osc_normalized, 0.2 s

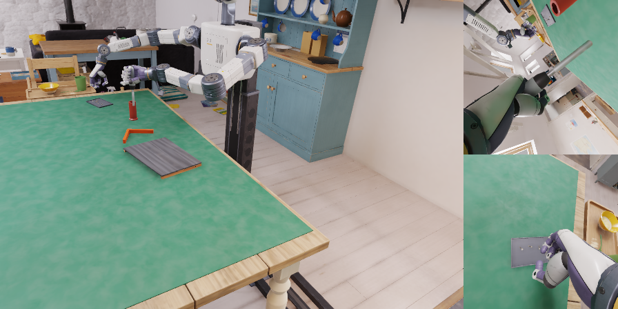R 446 -662 99, -21 31 -93, 84 -43 -33, 8, tips 17 31 106, 18 64 107, 6 43 74, -10 40 66, -21 39 59. L 573 -205 269, 96 -25 -9, 26 96 11, 0, tips 35 -63 103, 20 -38 68, 6 -37 68, -9 -32 63, -22 -31 61. Base. Camera 1368 1270 733, -66 -59 -46, -69 72 6

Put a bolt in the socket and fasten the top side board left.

[0.009, 0.021, 0.005, -0.003, 0.054, -0.212, 0.84, 0.000, 0.000, 0.000, 0.000, 0.000, 0.000, 0.000, 0.000, 0.000, 0.000, 0.000, 0.000, 0.000, 0.000, 0.000, 0.000, 0.000, 0.000, 0.000, 0.000, 0.000, 1.00, 0.000, 0.000, 0.000, 0.000, 0.000, 0.000, 0.000, 0.000, 0.000, 0.000, 0.000, 0.000, 0.000, 0.000, 0.000, 0.000, 0.000, 0.000]
